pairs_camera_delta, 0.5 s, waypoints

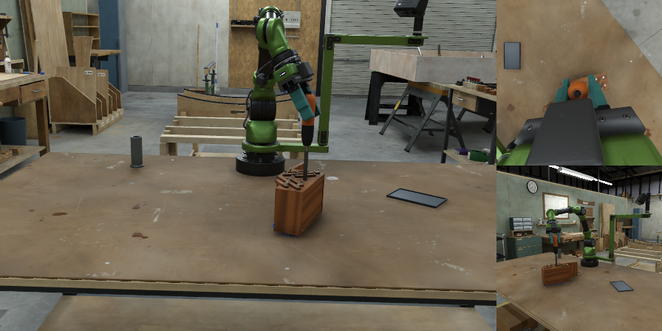R 149 -124 1195, 44 90 -1, -48 22 -85, 34. Camera 473, 3 -96 -26

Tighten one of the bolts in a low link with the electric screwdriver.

position x=+0 y=-20 z=-7 grip=-34
